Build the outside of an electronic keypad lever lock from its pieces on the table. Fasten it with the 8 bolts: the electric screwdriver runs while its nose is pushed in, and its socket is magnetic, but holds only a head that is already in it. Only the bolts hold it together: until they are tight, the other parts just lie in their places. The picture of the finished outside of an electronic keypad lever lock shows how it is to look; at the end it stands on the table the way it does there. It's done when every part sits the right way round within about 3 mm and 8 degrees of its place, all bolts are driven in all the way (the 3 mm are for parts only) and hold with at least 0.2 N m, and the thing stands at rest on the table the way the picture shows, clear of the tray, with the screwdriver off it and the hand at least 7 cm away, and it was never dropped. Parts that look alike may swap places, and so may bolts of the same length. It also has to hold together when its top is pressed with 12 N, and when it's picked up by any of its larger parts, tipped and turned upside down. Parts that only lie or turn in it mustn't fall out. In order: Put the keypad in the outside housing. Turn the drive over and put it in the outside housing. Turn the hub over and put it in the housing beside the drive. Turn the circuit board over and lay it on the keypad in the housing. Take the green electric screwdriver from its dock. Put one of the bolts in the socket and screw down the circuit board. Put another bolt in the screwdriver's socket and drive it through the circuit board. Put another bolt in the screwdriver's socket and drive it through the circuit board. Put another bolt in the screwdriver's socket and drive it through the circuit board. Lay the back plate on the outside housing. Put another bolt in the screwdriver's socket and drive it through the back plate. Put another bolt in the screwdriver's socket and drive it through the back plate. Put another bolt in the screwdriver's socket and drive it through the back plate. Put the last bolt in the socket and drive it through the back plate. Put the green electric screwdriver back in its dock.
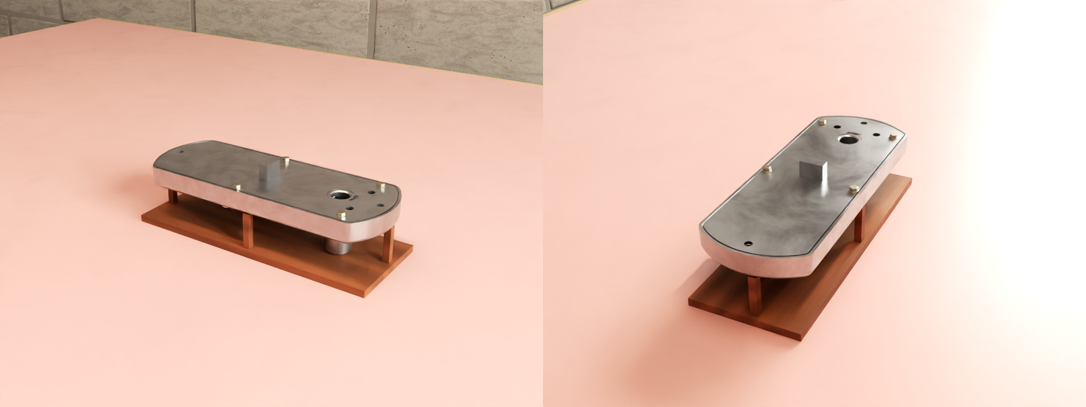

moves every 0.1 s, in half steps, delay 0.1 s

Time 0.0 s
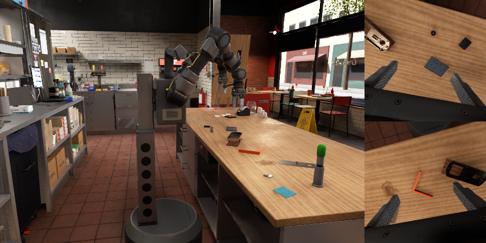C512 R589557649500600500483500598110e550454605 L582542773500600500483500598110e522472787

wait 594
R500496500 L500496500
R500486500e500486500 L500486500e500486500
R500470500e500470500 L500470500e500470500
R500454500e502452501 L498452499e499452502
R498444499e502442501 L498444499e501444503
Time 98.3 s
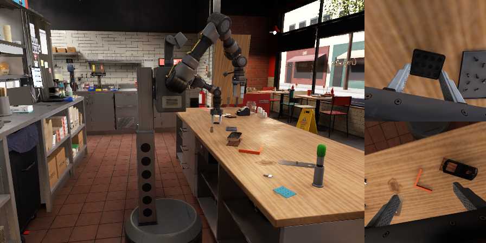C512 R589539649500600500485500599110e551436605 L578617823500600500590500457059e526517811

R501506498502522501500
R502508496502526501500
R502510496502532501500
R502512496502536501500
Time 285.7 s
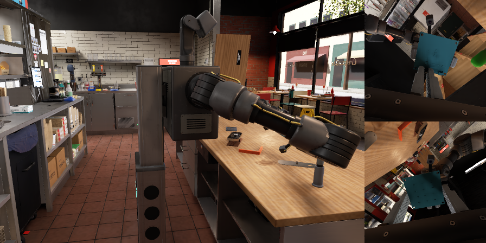C512 R625565542505500600413450504067e605548414 L627557542496501400587550497006e567547640

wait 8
R500500500502502501514
hold
hold
hold
R498500499
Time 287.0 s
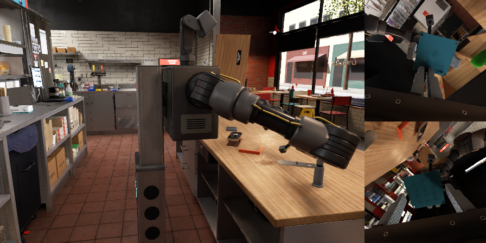C512 R625565542506500600414450505081e605548414 L627557542496501400587550497006e567547640

R499500493
R498500483
R497500469
R496500454
R496500445
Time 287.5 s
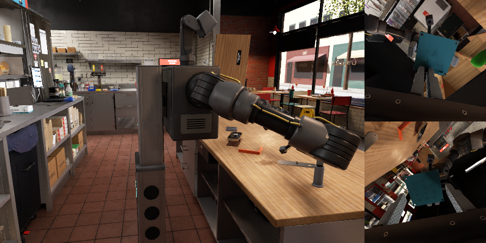C512 R625565539506500600414450505081e604548411 L627557542496501400587550497006e567547640

R496500445e478482456
R499500456
R500500470
hold
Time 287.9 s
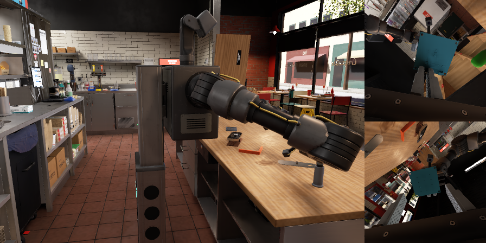C512 R625565529506500600414450505081e599545402 L627557542496501400587550497006e567547640

R500500496
hold
hold
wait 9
R499500497497500496500 L499502506502500501500
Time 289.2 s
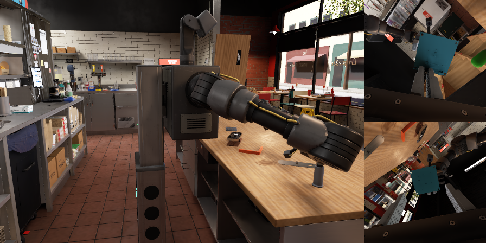C512 R625565527506500600414450505081e598545401 L627557542496501400587550497006e567547639

R499502493493498492500 L497504514505500507500
R499506486485498482500 L493510533510498515500
R497512476476498473500 L490520552517498523500
R496516466467496464500 L487528573524498531500
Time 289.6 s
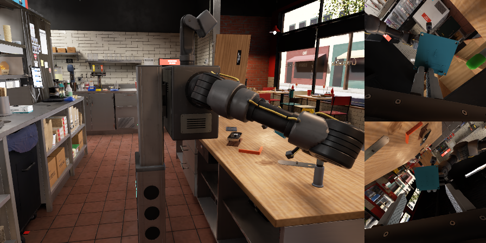C512 R625566525505506600410458507081e598542400 L626558546497505400583556500006e566546641

R496520457461492456500 L485532590531496540500
R497522451457488449500 L484534601535492544500
R498524449456484451500 L483536605534490546500
R498524449456480451500e501434487 L483536605534486546500
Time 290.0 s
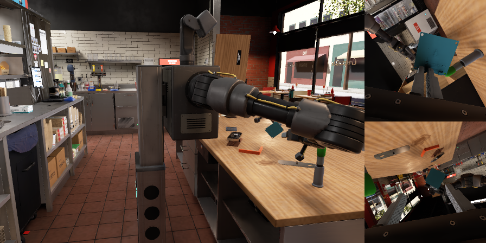C512 R624570516505530595401490509081e597532394 L623565564497524403565574516006e561538649

R498524449454476452500 L483536602535484544500
R497524448454472454500 L483536602536482543500
R496522445455470457500 L481536606536480543500
R496522445456466460500 L481536606534478542500e489448517
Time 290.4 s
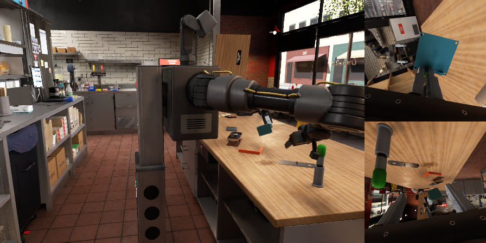C512 R623575506504556583403522490081e597520392 L620572584497545411537583541006e557529655

R496520445455464462500 L480536608535476540500
R493518446456460464500 L481538608536472538500
R494518444457458467500 L481538608535470535500
R494518444455456470500e518446530 L481536608535468535500e495462504
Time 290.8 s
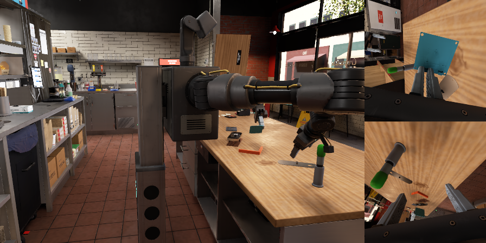C512 R623579495503577564418539457081e598510394 L616579606498564423505577563006e555520658

R494520444455454473500 L484532608535466533500e496454503
R496518445455452478500 L486532609536464531500
R495520443456448480500 L486534609535462528500e500466500
R497518443456448485500 L485536606536462526500
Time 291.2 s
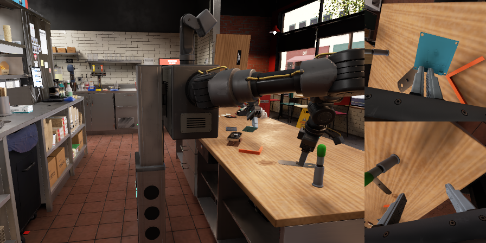C512 R622582483502592539445533424081e602500399 L613586627498579439473558576006e553513659

R497514443457448488500 L483532605535460524500
R496516445459450491500 L482534604534458521500e490494506
R496520450464454494500 L481532606535456519500
R496528454471464498500 L480530608534456517500
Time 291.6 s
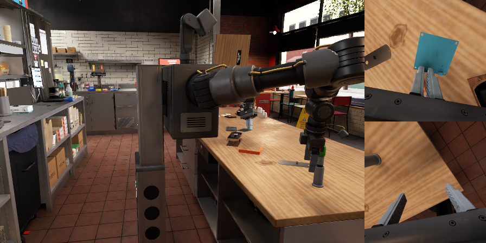C512 R621586472501599512478512403081e606493408 L609592648499591458443535575006e553510660

R496530461481474501500 L481528608533456514500
R498530471488486500500 L481532610534454512500
R498520483496494500500 L483532609534454509500
R498512492 L485534606533456507500
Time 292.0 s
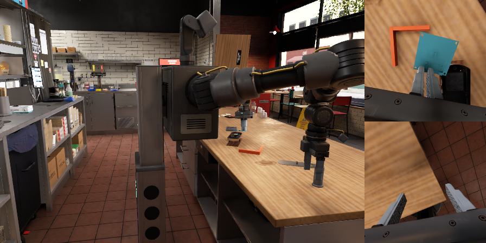C512 R621591465500600500494500400081e608494412 L605598670500598479420512558006e551511661

R499506497 L483538598530460503500
R500504500 L485540581524468502500
L490540563516478500500
L498534540510488499500
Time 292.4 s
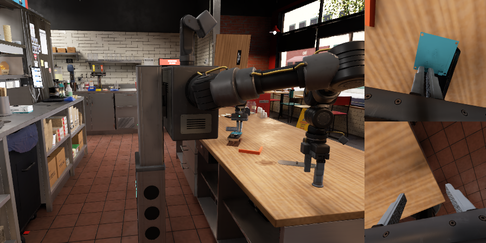C512 R621592465500600500494500400081e608496412 L602605688500600497407502537006e551516661

L500524521
L501514507
L499506502
hold
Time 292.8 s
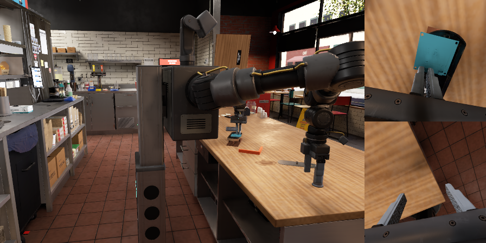C512 R621592465500600500494500400081e608496412 L602610692501600500406501534006e553520659

L500502500
hold
hold
hold
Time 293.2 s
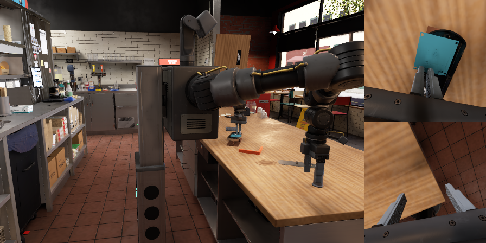C512 R621592465500600500494500400081e608496412 L602610692501600500406501534006e553520659

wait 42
L497500501
L493502505
L486504508
L483508511499500502500
L483512511501502503500
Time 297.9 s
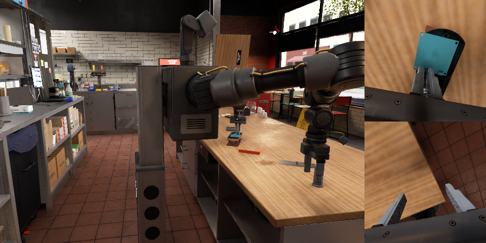C512 R621592465500600500494500400081e608496412 L601611693501600500406501534006e552520660

L489516508
L496518503
L500516500
L500514500
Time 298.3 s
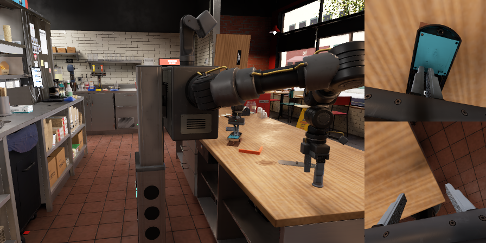C512 R621592465500600500494500400081e608496412 L598614695500600500406500535006e552522660

L500508500
L500504500
hold
hold
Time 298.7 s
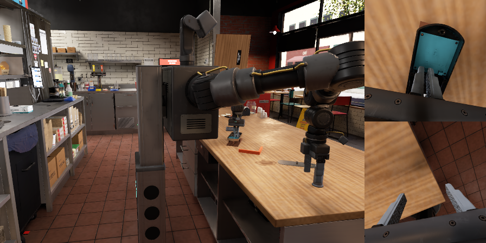C512 R621592465500600500494500400081e608496412 L598616695500600500406500535006e553524659

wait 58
L500500500500500500514
L500500500500500500509
hold
hold
hold
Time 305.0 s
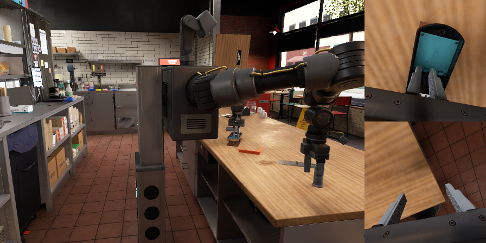C512 R621592465500600500494500400081e608496412 L598616695500600500406500535015e553524659

L500496500
L500490500
L500480500
L501470498
L499464497
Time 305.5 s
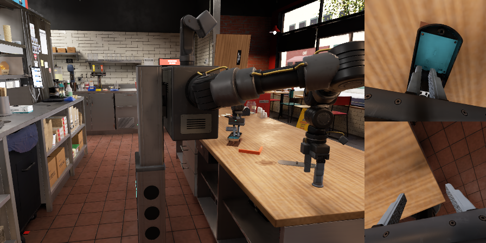C512 R621592465500600500494500400081e608496412 L598613695500600500406500535015e552523660

L500462500
L498470499
L500478500
hold
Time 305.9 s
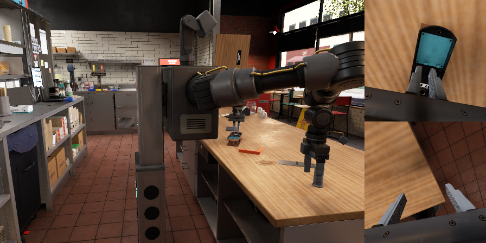C512 R620592465500600500494500400081e608496412 L598607695500600500406500535015e551518661

L499496502
hold
hold
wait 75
R501492498
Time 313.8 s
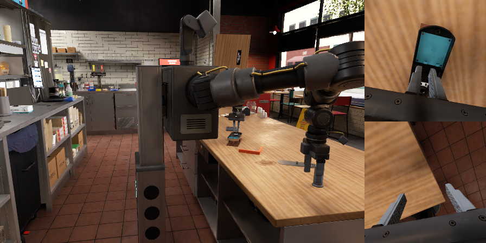C512 R621592465500600500494500400081e608496412 L598606695500600500406500535015e551518661

R501480498
R500458500e491466500
R499438502500500500503
R504422509
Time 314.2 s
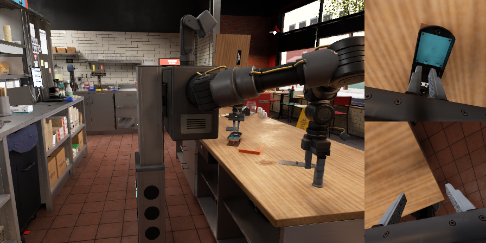C512 R621587464500600500494500400081e607493411 L598606695500600500406500535015e551518661

R513420518499504502495 L498500499
R525432537499506502500
R537454557500508500492
R548474574500510500500
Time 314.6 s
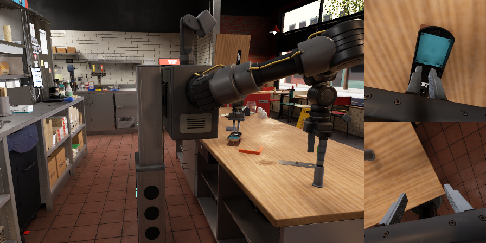C512 R624572469500600500491500400073e605483414 L598606695500600500406500535015e551517661

R554488584500512500495
R558496589500512500500e529494600
R561496593500512500496
R562494591500512500500
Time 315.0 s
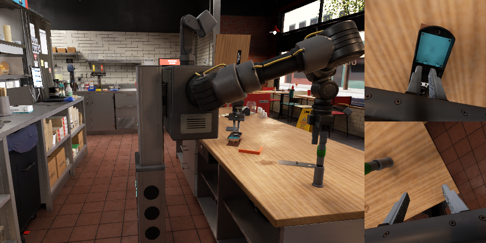C512 R635570486500600500483500401064e611481430 L598606695500600500406500535015e550517661

R562496591501514498495
R563496589501514498500
R560496590501512498497
R556500585499512497500
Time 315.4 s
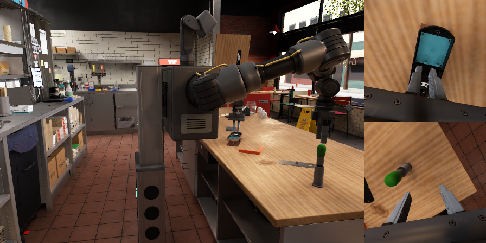C512 R647569504499600500474500403056e615482452 L598606695500600500406500535015e550517661

R552506579499512497500
R542516560
R531522540500506500500
R517522519
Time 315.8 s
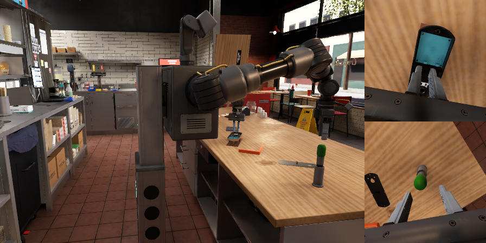C512 R656571519500600499468499405056e614487473 L598606695500600500406500535015e550517661

R508518507501502498503
R502512501
R498508499501500498497
hold
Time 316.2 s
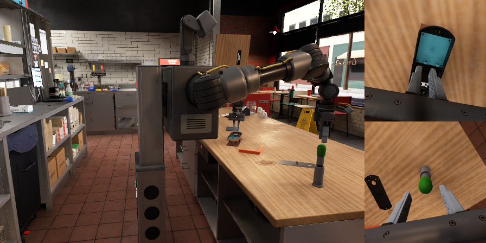C512 R658574520500600500467500406059e614491478 L598606695500600500406500535015e550517661

R500500500500500500500
hold
hold
R501500498
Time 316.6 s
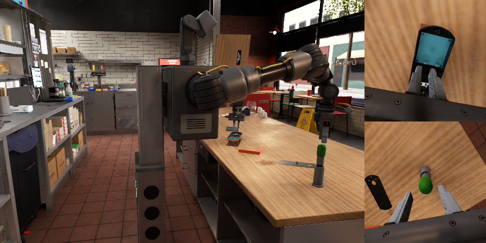C512 R658574520500600500467500406053e614491478 L598606695500600500406500535015e550518661

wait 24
R498506499
R498516499
R498530499
R498542499
